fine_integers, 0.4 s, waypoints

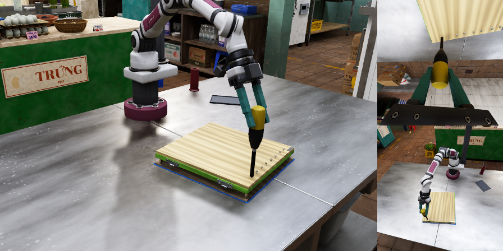R 628 -148 206, 50 -8 -86, 17 99 0, 37. Camera 1113 -875 559, -65 65 -40, 70 71 2
62817,-14760,20594,2165,26017,-603,3716

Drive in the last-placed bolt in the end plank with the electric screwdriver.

62906,-14712,20002,2155,26017,-631,2
